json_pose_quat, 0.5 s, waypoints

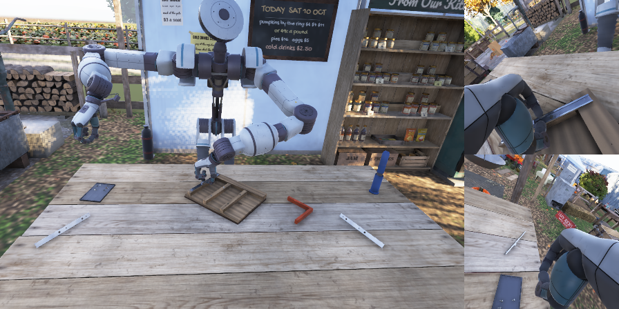R 568 -582 256, 0 0 -100, 86 -51 0, 0, tips 24 50 133, 27 67 136, 9 55 88. L 541 -76 34, 0 0 -100, 58 82 0, 2, tips 24 -41 134, 27 -72 136, 9 -56 79. Base. Camera 1712 -74 750, -90 10 -43, 8 100 5
{"right": {"position": [0.568, -0.582, 0.256], "rotation": [0.000, -0.868, -0.497, -0.003], "gripper": 0.000, "thumb": [0.024, 0.050, 0.133], "index": [0.027, 0.067, 0.136], "middle": [0.009, 0.055, 0.088]}, "left": {"position": [0.541, -0.076, 0.034], "rotation": [0.002, 0.302, 0.953, -0.002], "gripper": 0.002, "thumb": [0.024, -0.041, 0.134], "index": [0.027, -0.072, 0.136], "middle": [0.009, -0.056, 0.079]}, "base": [0.000, 0.000, 0.000]}

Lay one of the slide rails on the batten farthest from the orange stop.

{"right": {"position": [0.568, -0.582, 0.255], "rotation": [0.000, -0.866, -0.499, -0.002], "thumb": [0.025, 0.051, 0.133], "index": [0.027, 0.066, 0.135]}, "left": {"position": [0.540, -0.077, 0.033], "rotation": [0.000, 0.310, 0.951, 0.001], "gripper": 0.000, "thumb": [0.025, -0.049, 0.130], "index": [0.028, -0.064, 0.131]}, "base": [0.001, 0.000, 0.000]}
